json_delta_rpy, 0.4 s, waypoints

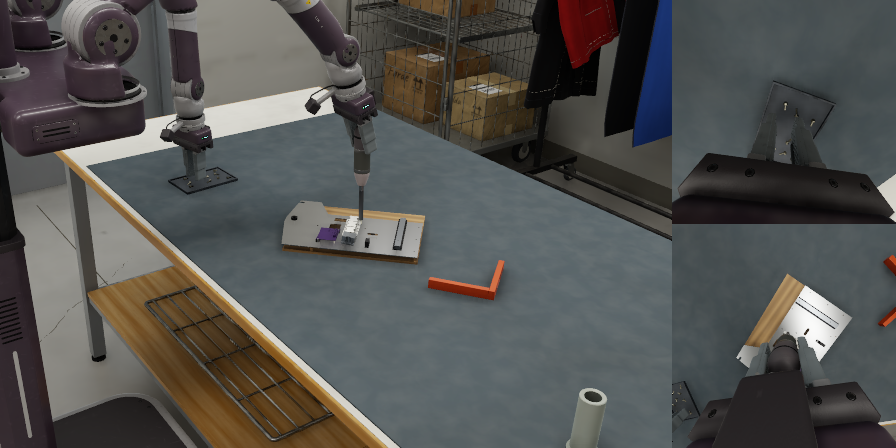R 611 -205 210, 30 -2 -95, -4 -100 1, 39. L 414 211 37, 4 1 -100, -22 98 0, 24. Base. Camera -422 -1491 845, 54 71 -45, 81 -59 2

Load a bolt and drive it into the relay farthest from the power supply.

{"right": {"position": {"x": -3.7, "y": -0.1, "z": 1.0}, "rotation": {"roll": 0.8, "pitch": 0.7, "yaw": -0.1}, "grip": 0.31}, "left": {"position": {"x": -0.2, "y": 0.3, "z": 0.1}}, "base": {"forward": 0.0, "left": 0.2, "turn_left": 0.0}}
